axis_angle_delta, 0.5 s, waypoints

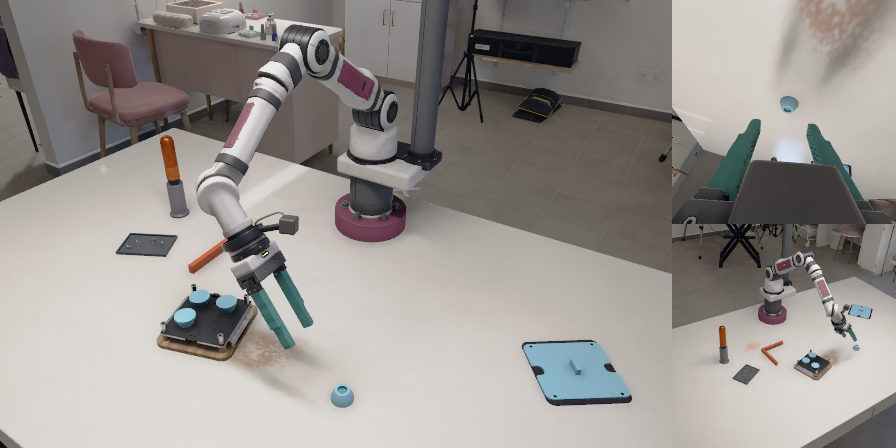R 486 142 870, 5 60 -80, -97 -16 -18, 54. Camera 973 529 1455, -71 -46 -53, -54 84 0

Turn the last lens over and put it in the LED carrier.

position: -0.5 5.7 -2.5; rotation: 0.87 0.35 -0.36 21.7
